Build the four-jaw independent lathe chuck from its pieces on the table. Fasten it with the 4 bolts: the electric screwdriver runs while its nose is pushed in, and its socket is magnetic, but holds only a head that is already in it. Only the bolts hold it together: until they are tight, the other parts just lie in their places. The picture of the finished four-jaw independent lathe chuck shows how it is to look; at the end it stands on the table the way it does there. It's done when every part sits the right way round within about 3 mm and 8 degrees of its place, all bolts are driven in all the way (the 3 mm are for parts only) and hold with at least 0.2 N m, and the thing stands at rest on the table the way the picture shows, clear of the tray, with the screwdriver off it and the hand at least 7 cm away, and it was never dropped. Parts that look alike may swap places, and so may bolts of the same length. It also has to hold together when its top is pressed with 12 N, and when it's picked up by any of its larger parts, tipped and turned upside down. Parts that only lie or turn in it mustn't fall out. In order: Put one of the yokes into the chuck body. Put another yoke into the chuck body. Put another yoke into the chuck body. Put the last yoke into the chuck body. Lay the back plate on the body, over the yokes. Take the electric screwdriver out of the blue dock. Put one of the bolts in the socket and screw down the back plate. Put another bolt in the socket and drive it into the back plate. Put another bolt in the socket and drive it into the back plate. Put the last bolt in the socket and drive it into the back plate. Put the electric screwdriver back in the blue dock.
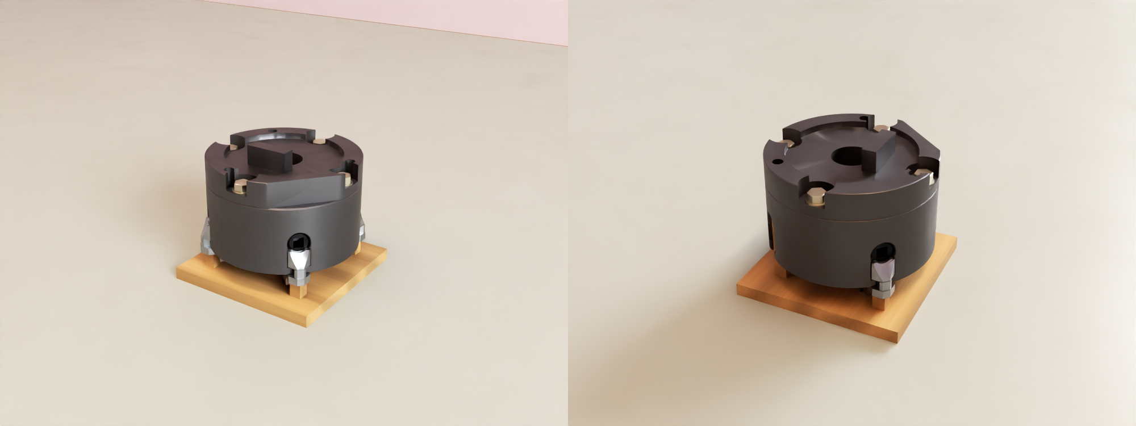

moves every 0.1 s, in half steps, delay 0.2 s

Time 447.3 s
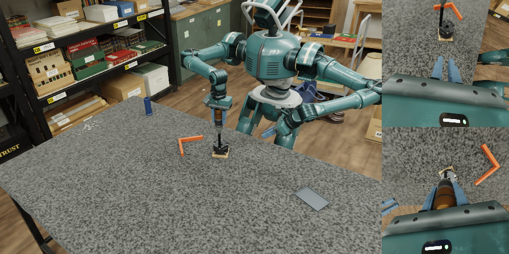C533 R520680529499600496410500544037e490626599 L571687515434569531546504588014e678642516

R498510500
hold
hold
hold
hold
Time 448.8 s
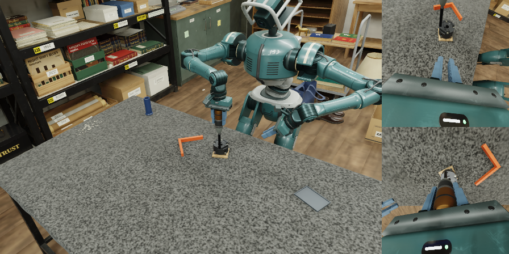C533 R520681529499600496410501544037e490626599 L571687515434569531546504588014e678642516

hold
hold
hold
hold
hold
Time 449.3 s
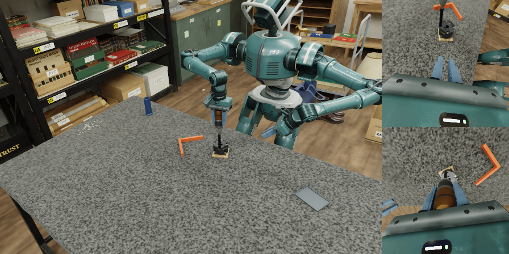C533 R520682529499600496410500544037e490627599 L571687515434569531546504588014e678642516

hold
hold
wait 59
R498502500
R498494500
R498482500
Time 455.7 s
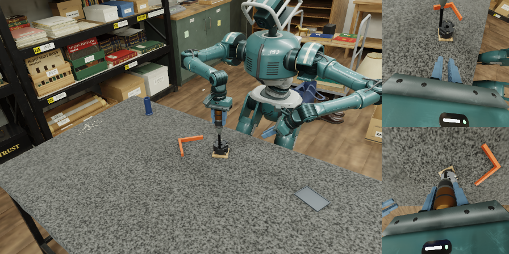C533 R520682529498600496410500544037e490627599 L571687515434569531546504588014e678642516

R498470502
R483448506500508502500
R466440513500518500500
R441442524500530498500e478466534
R422452536500538500500
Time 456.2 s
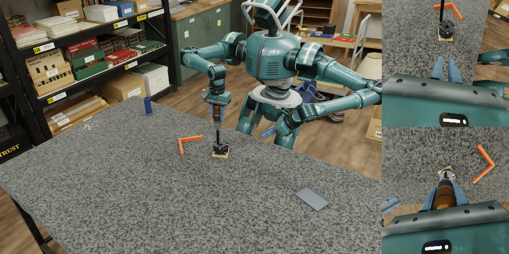C533 R517673530498600496412500548037e490623600 L571687515434568531546504588014e678642516

R415462547500542500500
R414468553500542500500
R416474555502540500500
R413478557502540500500
R417482560500538500500
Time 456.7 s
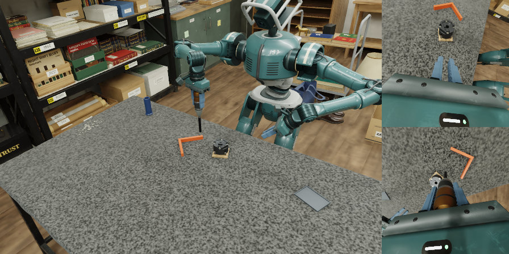C533 R495662542497600497436501577037e481617614 L570687515434568531546504588014e678642516

R419484562500538500500
R423484566502538500500
R422484568502538500500
R426484573500538500500
R430486575500538500500
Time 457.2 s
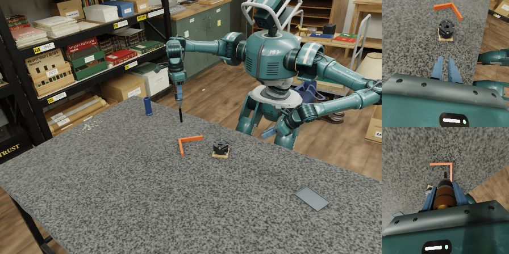C533 R472658560497600499468500595037e474617632 L571687515434568531546504588014e678642516

R429490579500538500500
R429494579500536500500
R429494583500536500500e499502564
R435494584502536500500
R441494584502536500500
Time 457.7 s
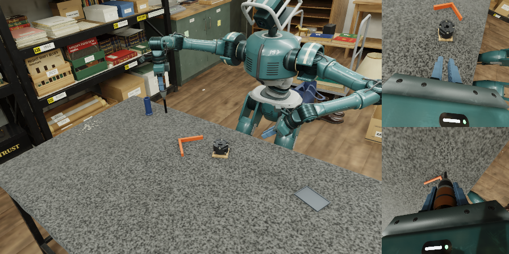C533 R451656582497600499504501600037e471619650 L570687515434569531546504588014e678642516

R445494585500538502500 L500500500
R445496587500538502500
R444496591500538500500
R446498591502538500500
R452502591502538500500
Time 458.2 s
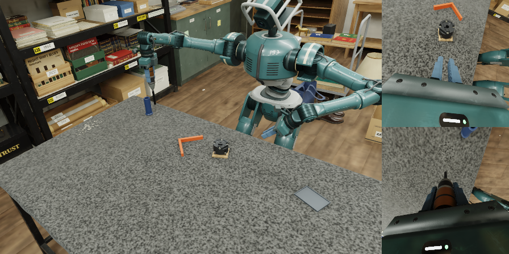C533 R435655607497600501540500592037e472621666 L570687515434569531546504588014e678642516

R458506596500538500500
R462508594500538502500
R464512593502540502500
R468516591502542500500
R476526578500532500500
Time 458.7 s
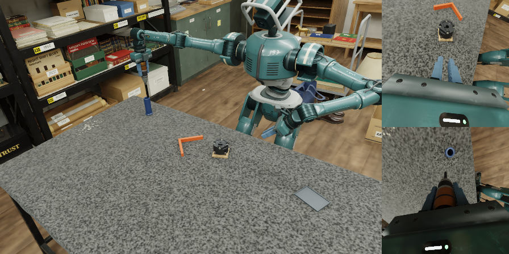C533 R423657633497600502571500571037e475625679 L570687515434569531546504588014e678642516

R484534559500516502500
R492540533500506502500
R499542512500502500500
R502542500
R502542498
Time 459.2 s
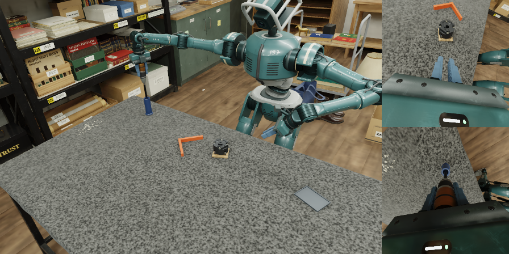C533 R418665649497600503583501555037e478629688 L570687515434569531546504588014e678642516

R500548500
R500556500
R500560500
R500558500
R500550500
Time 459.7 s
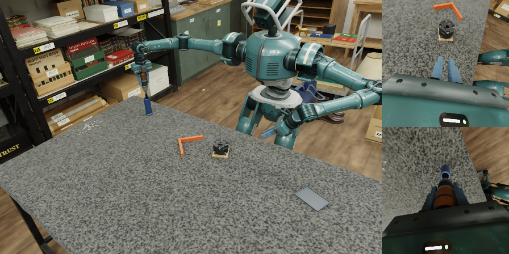C533 R418681649497600503583500555037e480632691 L570687515434569531546504588014e678642516

R502536500
R502524500
R500516500
R500508500
hold
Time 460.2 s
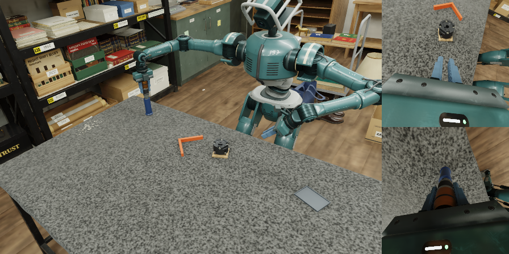C533 R418693649497600503583501555037e480633691 L570687515434569531546504588014e678642516

hold
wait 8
R502504500500500498514
R502504500500500498504
R500502500
hold
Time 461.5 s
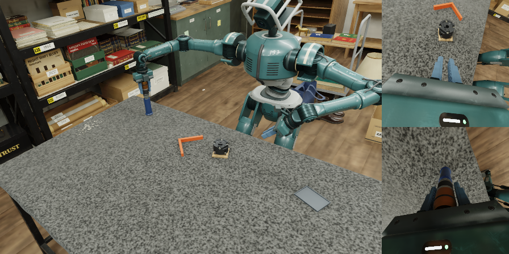C533 R418694649497600503583501555046e480633691 L570687515434569531546504588014e678642516

R500500500500500500514
hold
hold
hold
R500496500
